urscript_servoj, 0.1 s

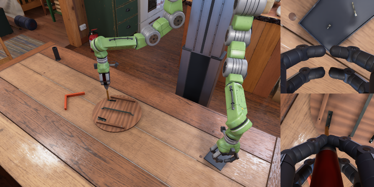R joints 32 -14 62 50 46 -121 -29, 447 -404 915, 5 6 -100, 78 63 8, 0, tips 20 -5 145, 18 6 145, -18 8 145, -18 -11 146. L joints 21 -1 45 42 31 -101 -46, 503 361 832, 3 1 -100, -56 83 -1, 5, tips 18 11 131, 18 -10 130, -18 -10 131, -18 10 131. Torso joints 818. Base. Camera 1129 320 1710, -61 -41 -68, -56 83 0
servoj([0.5611, -0.2426, 1.0898, 0.8707, 0.8035, -2.1131, -0.5037]) # right
rq_move(255) # right
set_thumb([0.020, -0.005, 0.145]) # right
set_index([0.018, 0.006, 0.145]) # right
set_middle([-0.018, 0.008, 0.145]) # right
set_ring([-0.018, -0.011, 0.146]) # right
servoj([0.3683, -0.0261, 0.7928, 0.7369, 0.5370, -1.7612, -0.7990]) # left
rq_move(246) # left
set_thumb([0.018, 0.011, 0.131]) # left
set_index([0.018, -0.010, 0.130]) # left
set_middle([-0.018, -0.010, 0.131]) # left
set_ring([-0.018, 0.010, 0.131]) # left
set_torso([0.818])
set_base([0.000, 0.000, 0.0000])

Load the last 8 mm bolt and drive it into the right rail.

servoj([0.6641, -0.2112, 1.0721, 0.8326, 0.9141, -2.1162, -0.5904]) # right
set_thumb([0.018, 0.003, 0.141]) # right
set_index([0.018, -0.007, 0.139]) # right
set_middle([-0.018, -0.005, 0.139]) # right
set_ring([-0.018, 0.003, 0.139]) # right
servoj([0.3679, -0.0276, 0.7939, 0.7381, 0.5370, -1.7617, -0.7985]) # left
rq_move(245) # left
set_middle([-0.018, -0.011, 0.131]) # left
set_base([0.000, 0.000, -0.0002])
